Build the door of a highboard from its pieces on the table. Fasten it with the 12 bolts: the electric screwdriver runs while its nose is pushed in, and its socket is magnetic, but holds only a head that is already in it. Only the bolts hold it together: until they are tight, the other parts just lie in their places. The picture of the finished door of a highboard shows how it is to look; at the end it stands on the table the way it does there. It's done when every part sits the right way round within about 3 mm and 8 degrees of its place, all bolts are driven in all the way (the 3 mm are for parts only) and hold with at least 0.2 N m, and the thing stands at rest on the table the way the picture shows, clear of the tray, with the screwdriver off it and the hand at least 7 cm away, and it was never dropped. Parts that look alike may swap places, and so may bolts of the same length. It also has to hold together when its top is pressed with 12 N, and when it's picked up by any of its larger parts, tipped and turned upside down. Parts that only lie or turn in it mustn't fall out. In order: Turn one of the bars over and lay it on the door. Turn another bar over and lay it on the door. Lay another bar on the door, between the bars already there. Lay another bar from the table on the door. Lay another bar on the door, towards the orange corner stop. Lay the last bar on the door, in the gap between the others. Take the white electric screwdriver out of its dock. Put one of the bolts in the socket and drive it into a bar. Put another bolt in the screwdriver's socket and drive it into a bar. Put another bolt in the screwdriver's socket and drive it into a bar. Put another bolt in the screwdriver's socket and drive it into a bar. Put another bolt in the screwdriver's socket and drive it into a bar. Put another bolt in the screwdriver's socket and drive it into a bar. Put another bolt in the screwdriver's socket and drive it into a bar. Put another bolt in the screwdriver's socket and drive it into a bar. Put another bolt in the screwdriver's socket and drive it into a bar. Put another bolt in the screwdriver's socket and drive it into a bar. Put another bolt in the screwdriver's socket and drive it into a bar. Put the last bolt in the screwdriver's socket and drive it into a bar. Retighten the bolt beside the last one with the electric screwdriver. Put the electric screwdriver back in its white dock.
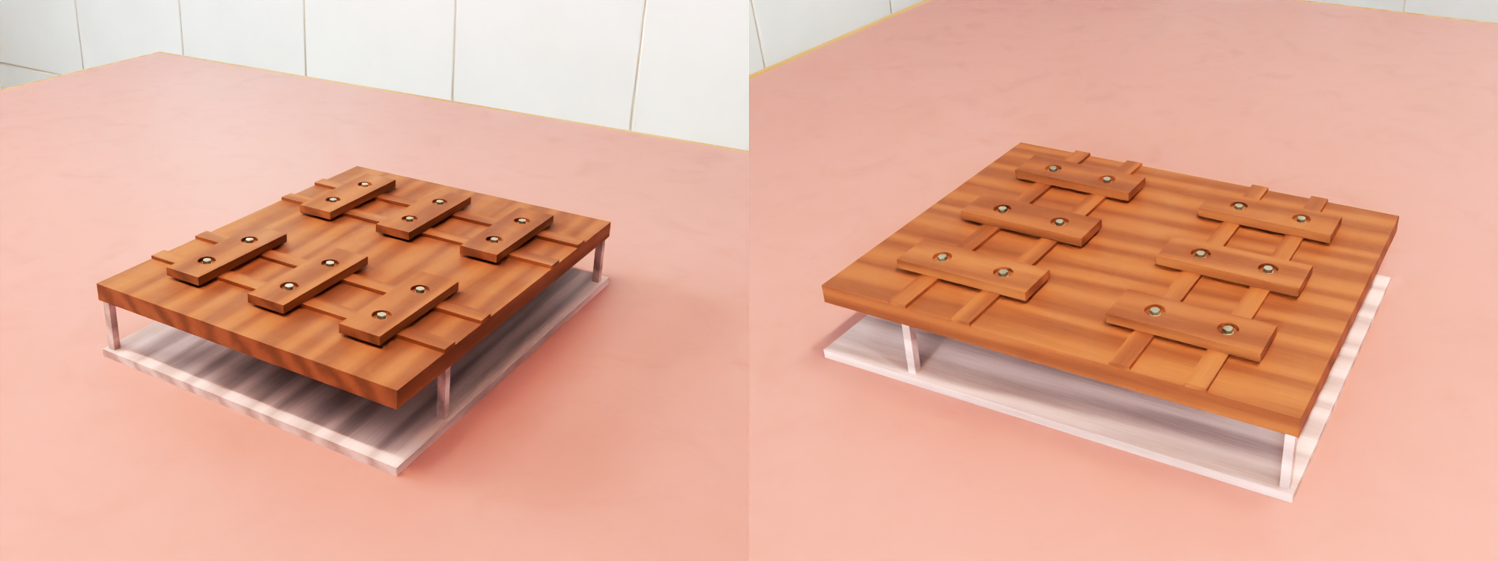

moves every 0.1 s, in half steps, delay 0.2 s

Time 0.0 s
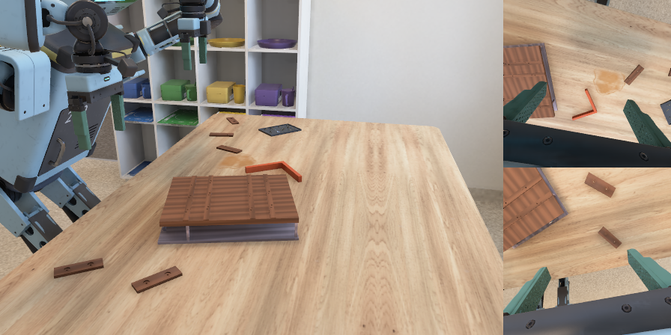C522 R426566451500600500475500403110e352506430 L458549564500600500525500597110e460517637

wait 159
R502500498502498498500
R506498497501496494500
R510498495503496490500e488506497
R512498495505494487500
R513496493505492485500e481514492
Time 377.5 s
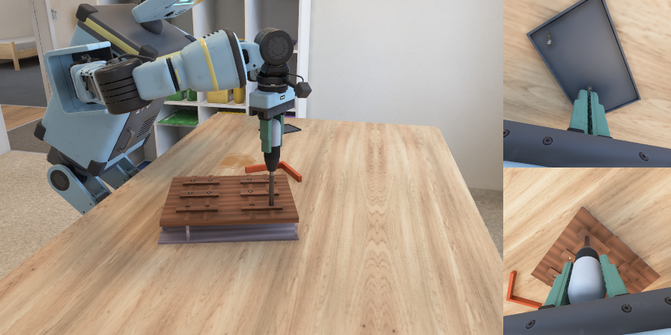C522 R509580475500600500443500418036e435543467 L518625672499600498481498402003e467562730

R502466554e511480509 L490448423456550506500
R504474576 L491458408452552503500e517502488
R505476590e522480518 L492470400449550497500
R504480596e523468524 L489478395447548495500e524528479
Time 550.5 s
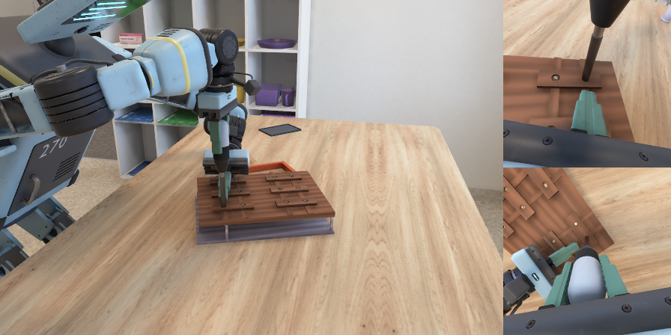C522 R481580473501600499472499404036e429539419 L481614481494555417400502508000e463584602

R506474501501502506500
hold
R500474500500500502500
R496474500502500498500
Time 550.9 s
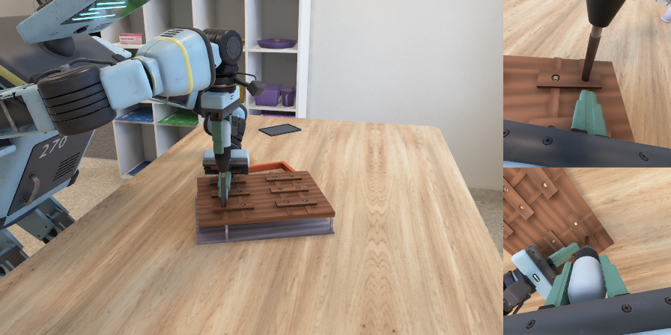C522 R482580474499600499471498404036e430539420 L481614481495556417400502508000e463584601

R494474501502500496500
R492474499501500494500
hold
R498474500
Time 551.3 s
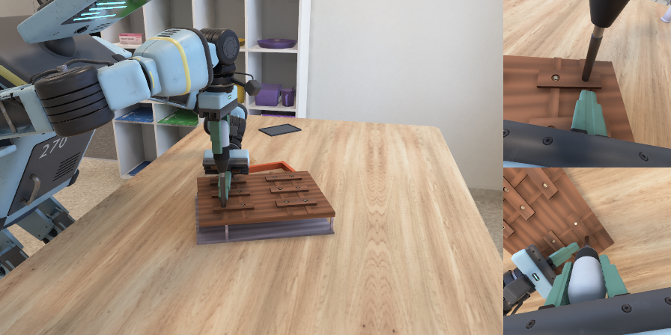C522 R481580473502600499472500404036e428539418 L481614481494555417400502508000e463584601

R502474502
R504474502500500504500
R506474501
hold
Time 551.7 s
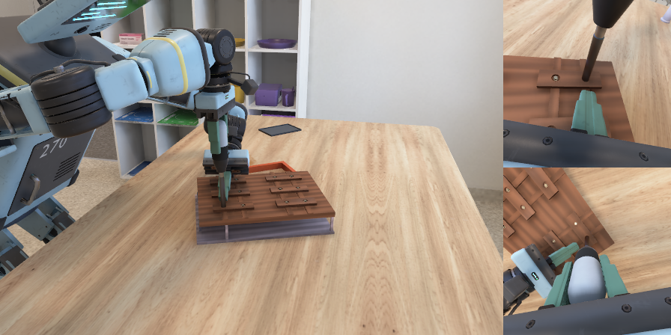C522 R481580473502600499472500404036e429539418 L481614481494555417400502508000e463584601

R500474502500500502500
hold
hold
hold
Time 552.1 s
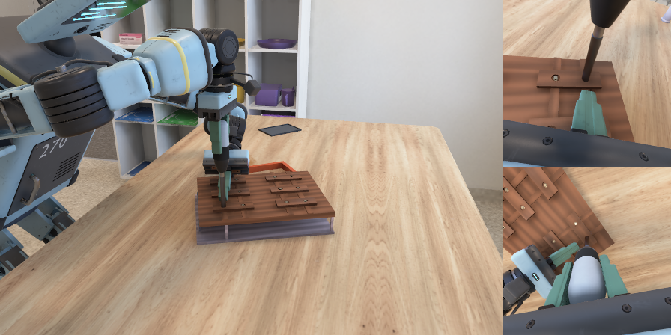C522 R481580473501600499471499404036e429539419 L481614481494555417400502508000e463584601

hold
hold
hold
hold
